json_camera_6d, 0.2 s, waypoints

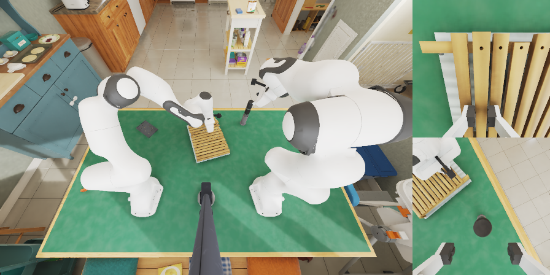R 313 -244 851, -43 26 87, 43 -78 45, 72. L 4 -98 1020, 3 50 87, 28 83 -48, 15. Head 0 60. Camera 1656, 0 -50 -87
{"right": {"position": [0.313, -0.244, 0.851], "rotation": [-0.797, -0.562, -0.223, 0.428, -0.785, 0.449], "gripper": 0.072}, "left": {"position": [0.004, -0.098, 1.020], "rotation": [0.960, -0.257, 0.113, 0.279, 0.830, -0.483], "gripper": 0.015}, "head": [-0.001, 1.048]}

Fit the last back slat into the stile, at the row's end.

{"right": {"position": [0.313, -0.244, 0.851], "rotation": [-0.796, -0.562, -0.223, 0.428, -0.785, 0.449], "gripper": 0.072}, "left": {"position": [0.004, -0.097, 1.022], "rotation": [0.960, -0.257, 0.112, 0.279, 0.831, -0.482], "gripper": 0.011}, "head": [-0.002, 1.049]}
